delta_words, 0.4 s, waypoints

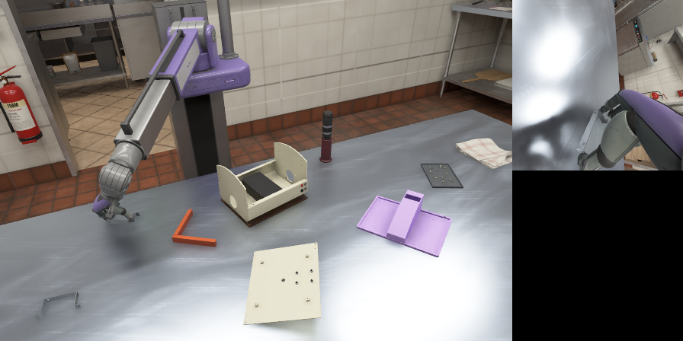R -479 688 848, 17 93 34, -97 10 21, 45, tips 15 1 122, 15 90 122, 7 33 70, -8 28 64, -17 31 56. Base. Camera 711, -3 53 84, 100 6 0

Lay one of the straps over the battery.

R up 14 away 2 tipnear 19 ccw 11 tipright 6 close 15t501517500i500487502m500500500r500500499l501500501 B500499500
